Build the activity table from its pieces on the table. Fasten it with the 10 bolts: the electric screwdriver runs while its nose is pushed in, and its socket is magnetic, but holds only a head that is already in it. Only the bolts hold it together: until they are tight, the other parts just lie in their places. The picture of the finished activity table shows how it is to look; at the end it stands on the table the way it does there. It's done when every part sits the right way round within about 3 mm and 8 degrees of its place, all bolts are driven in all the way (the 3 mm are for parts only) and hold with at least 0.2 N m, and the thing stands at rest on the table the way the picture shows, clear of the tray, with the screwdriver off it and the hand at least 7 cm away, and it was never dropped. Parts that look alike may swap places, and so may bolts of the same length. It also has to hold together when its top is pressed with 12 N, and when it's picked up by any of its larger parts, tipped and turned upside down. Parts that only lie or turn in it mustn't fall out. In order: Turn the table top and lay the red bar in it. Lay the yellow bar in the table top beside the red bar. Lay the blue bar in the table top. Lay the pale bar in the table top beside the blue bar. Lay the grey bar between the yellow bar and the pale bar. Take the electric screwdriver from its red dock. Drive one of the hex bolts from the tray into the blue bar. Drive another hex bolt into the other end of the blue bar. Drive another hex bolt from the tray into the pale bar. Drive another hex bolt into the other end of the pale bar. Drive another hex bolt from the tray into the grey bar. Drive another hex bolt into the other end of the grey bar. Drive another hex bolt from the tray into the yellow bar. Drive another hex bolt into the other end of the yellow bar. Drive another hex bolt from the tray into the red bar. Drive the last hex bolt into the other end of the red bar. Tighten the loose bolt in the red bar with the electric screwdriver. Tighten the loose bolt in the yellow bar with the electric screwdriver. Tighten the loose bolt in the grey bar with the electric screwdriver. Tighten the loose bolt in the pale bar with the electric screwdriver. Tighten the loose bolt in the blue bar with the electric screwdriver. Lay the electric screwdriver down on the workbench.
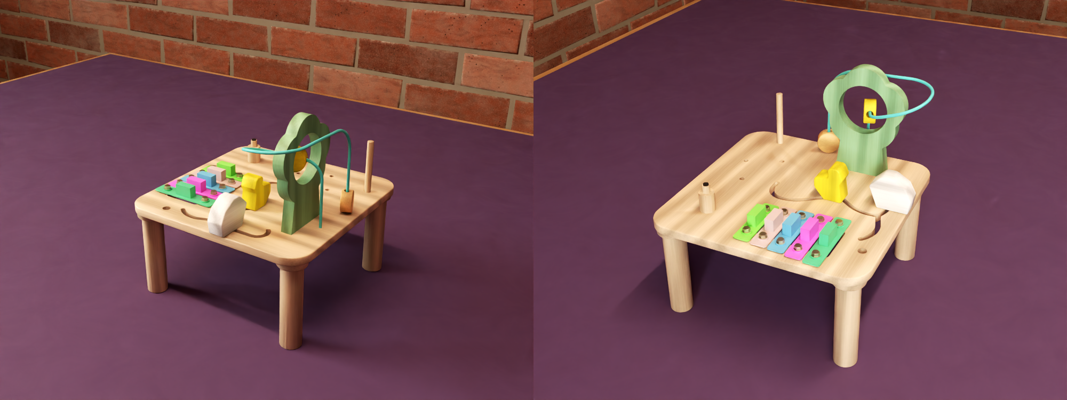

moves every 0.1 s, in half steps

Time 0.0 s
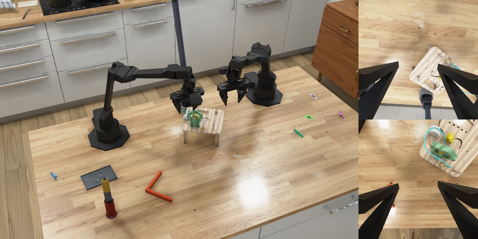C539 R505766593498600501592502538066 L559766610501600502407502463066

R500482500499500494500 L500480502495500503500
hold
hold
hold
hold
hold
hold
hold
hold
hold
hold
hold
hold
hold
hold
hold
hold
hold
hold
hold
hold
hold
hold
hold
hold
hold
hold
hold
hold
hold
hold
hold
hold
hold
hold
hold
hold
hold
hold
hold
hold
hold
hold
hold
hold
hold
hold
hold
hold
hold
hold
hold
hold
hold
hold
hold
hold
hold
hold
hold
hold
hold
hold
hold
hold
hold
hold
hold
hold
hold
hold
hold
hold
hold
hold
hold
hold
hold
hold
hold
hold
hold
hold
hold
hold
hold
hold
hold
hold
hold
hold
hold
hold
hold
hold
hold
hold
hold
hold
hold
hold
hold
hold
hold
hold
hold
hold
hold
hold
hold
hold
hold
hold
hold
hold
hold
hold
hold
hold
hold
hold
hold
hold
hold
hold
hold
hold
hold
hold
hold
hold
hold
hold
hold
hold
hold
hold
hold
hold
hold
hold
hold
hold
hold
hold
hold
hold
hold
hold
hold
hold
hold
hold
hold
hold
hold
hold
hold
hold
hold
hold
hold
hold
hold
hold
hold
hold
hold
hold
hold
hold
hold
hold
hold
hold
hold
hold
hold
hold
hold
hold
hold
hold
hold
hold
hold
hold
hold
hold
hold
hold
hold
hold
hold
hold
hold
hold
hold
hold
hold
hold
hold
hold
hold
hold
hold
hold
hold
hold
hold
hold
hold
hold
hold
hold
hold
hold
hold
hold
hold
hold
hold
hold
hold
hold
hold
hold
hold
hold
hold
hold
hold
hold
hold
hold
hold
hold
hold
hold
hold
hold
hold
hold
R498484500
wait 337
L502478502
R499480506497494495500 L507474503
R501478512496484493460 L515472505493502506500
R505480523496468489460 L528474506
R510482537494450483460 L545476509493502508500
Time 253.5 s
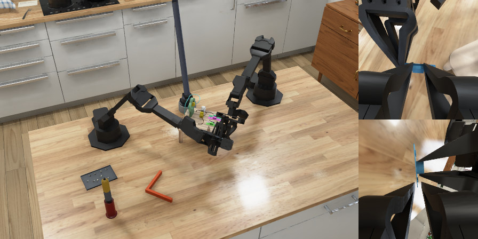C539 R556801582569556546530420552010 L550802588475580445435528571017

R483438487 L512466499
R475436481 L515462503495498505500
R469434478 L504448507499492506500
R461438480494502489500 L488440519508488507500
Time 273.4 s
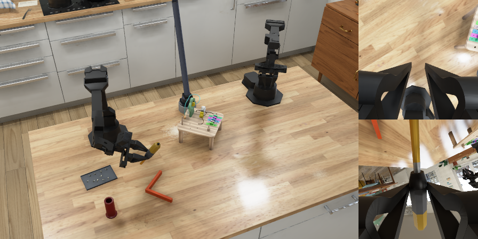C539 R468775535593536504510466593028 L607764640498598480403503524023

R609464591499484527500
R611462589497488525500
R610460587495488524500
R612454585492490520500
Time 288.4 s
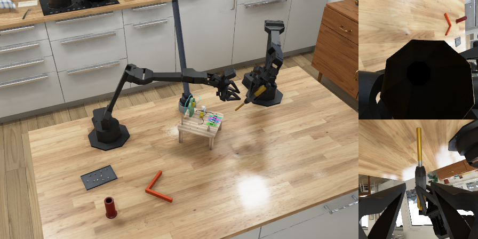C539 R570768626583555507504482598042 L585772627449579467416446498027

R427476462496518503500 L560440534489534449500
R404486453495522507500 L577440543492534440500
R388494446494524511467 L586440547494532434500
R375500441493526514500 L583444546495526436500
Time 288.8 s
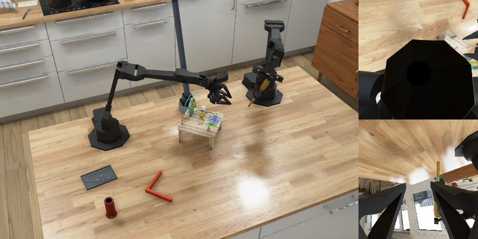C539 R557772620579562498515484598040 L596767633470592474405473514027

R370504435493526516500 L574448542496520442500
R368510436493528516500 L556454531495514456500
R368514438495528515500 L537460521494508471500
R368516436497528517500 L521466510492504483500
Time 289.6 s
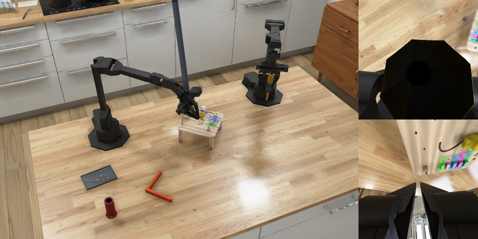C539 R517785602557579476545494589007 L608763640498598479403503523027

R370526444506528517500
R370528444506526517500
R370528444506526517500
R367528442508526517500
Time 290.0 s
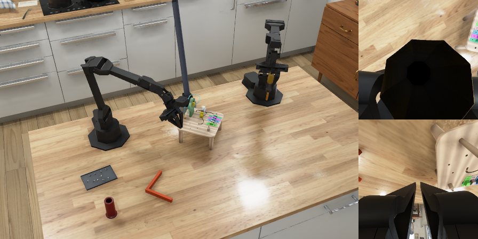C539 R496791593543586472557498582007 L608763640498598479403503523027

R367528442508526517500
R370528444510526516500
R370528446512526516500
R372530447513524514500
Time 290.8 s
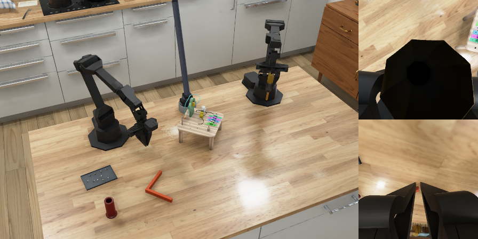C539 R455804576517596476577502564007 L608763640498598479403503523027

R373538451517526511500
R377532448516526509500
R380528446516526509500
R378530446518526508500
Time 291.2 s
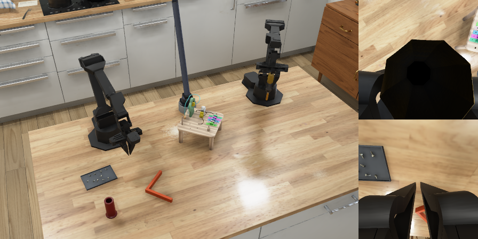C539 R435809568508598483585502553007 L608763640498598479403503523027

R379534448518526506500
R384532445517524505500
R392528445515524503500
R410524450511520504500
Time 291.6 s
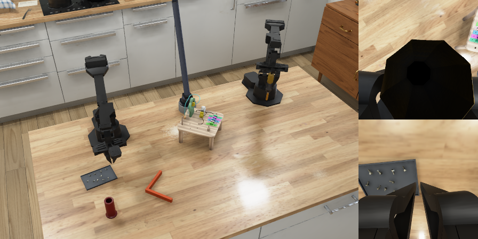C539 R416816561502600494591500542007 L608763640498598479403503523027

R428520458507514503500
R449522472504508501500
R468526484502504502500
R481524490
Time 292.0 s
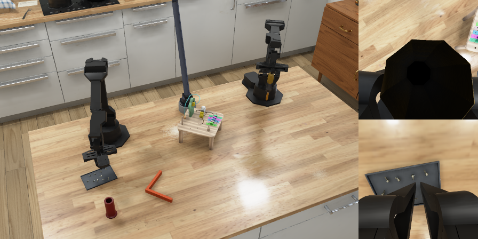C539 R407821558501600500593499536007 L608763640498598479403503523027

R492520491
R495514495
R495510497500500500500
hold
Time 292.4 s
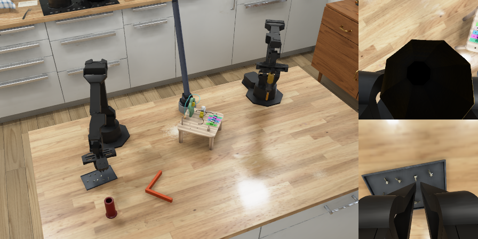C539 R406824557501600500593500536007 L608763640498598479403503523027

hold
hold
hold
hold
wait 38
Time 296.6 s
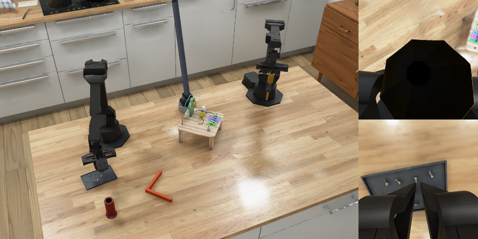C539 R406824557501600500594499535007 L608763640498598479403503523027

hold
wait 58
R497498495
R496500491
R494506491
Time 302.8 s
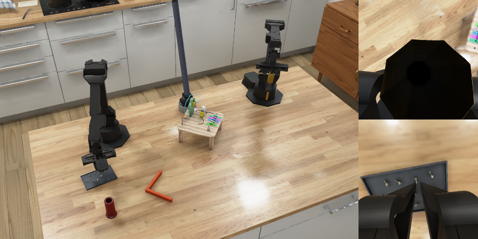C539 R406825557501600501593499535007 L608763640498598479403503523027

R491512496
R491512498
R494512501
R496508501
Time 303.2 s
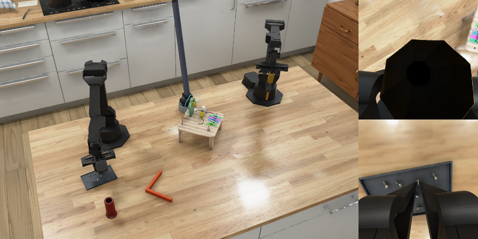C539 R405827557501600500594499535007 L608763640498598479403503523027

hold
hold
R497502496498500500493
hold
hold
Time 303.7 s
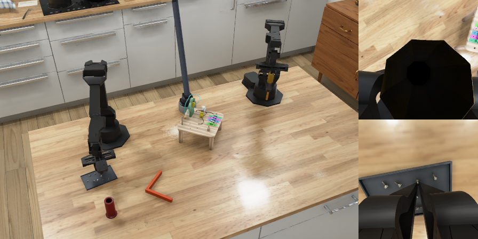C539 R405827557501600500594499535002 L608763640498598479403503523027

hold
hold
hold
hold
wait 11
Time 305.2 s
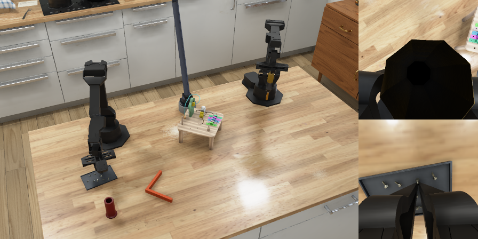C539 R405827557501600500594499535002 L608763640498598479403503523027

hold
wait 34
R494494493498500500500
R495482487494500501500
R497470484494500499500
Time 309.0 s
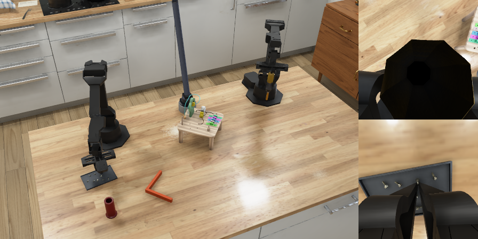C539 R405827557501600500593499535002 L608763640498598478403503523027

R501458485494502499500
R511450485493504497500
R520452490495506495500
R540460504498508492500
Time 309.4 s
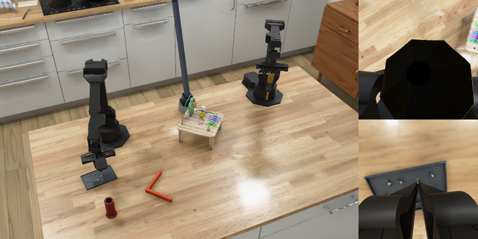C539 R406823557501600501594498534002 L608763639498598478403503523027

R561468520503512487500
R585470533510518481500
R603468544515522476500
R617464551521526475500
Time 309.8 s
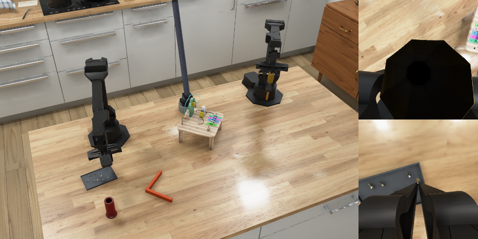C539 R416819562510599506596489525002 L608763639498598478403503523027

R629458550523526473500
R635456551527526474500
R639458550530524475500
R640460552534524477500
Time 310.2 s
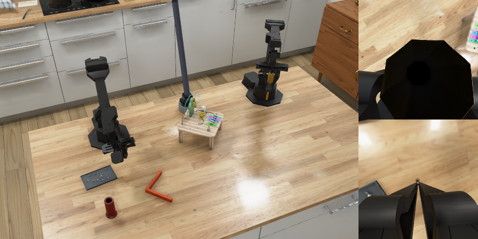C539 R436815571524595519596474507002 L608762639498598478403503523027

R639462557538522478500
R637464559541520481500
R637464559543518483500
R637464559544516485500
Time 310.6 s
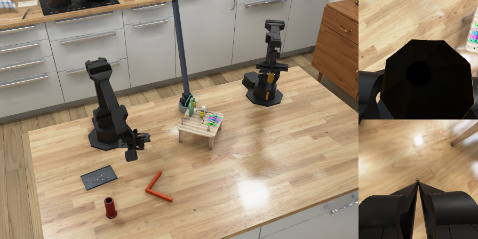C539 R456810582536586537593466488002 L608762639497598478403503523027

R639462559546514486500
R639460561547512490500
R638458561549508492500
R638458561552506495500
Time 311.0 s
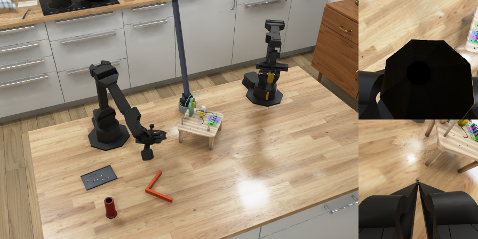C539 R477806592542572555591468472002 L608762639497598478403503523027

R635458559553504497500
R635456559553502499500
R636456563553498501500
R634454566554496503500
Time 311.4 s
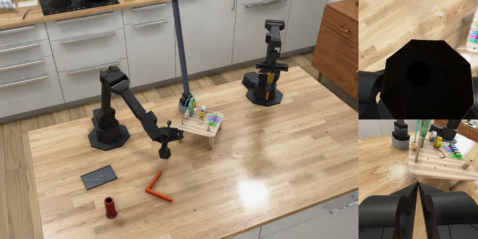C539 R496802601543554573590479462002 L608762639497598478403503523027

R631452567554492503500
R619454561550490504500
R607456553544490505500
R588462541533492503500
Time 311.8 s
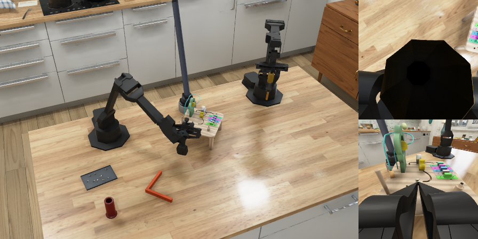C539 R515797611537533587593495462002 L608762639497598478403503523027

R568466531525492501500
R545474519516494499500
R525484513
R514494509
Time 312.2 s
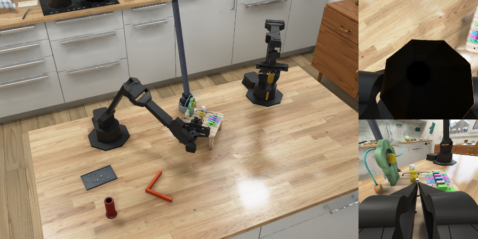C539 R522795615533524591594502465002 L608762639497598478403503523027

R506504509
R506508511
R506508511
R504506511
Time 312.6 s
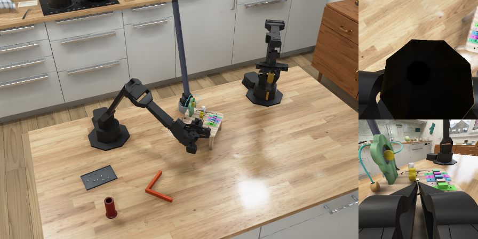C539 R523798616533524591594501465002 L608762639497598478403503523027

R504502509
hold
hold
hold
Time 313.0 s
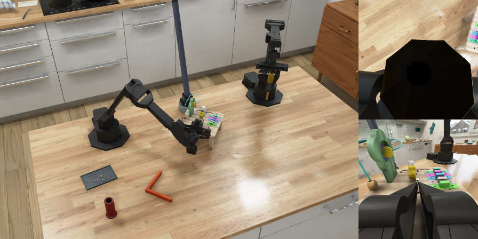C539 R523799617533524591594502466002 L608762639497598478403503523027

hold
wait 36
L495480497492502502500
L490478492492504502500
L477474487493508504500
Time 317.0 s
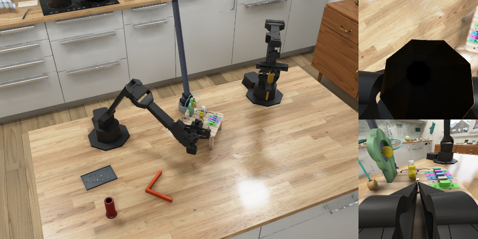C539 R523800617533524591594502466002 L607762639497598478403503524027

L459470482493514504500
L438466476493524506500
L415462473491532508500
L395458469489538508500
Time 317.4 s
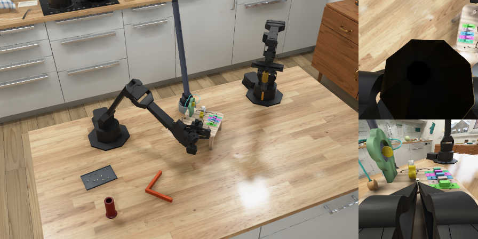C539 R523800617533524591594502466002 L598760636493597478406501535027

L380456464488542511500
L371456462486546511500
L367458461486548513500
L365460459486550513500
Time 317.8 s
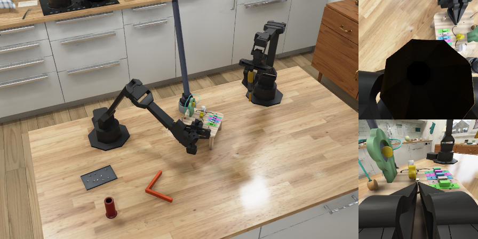C539 R523800617533524591594502466002 L580756631483596477418499557027

L362464458487550515500
L360468458487550515500
L358470458487550515500
L357474463487550515500
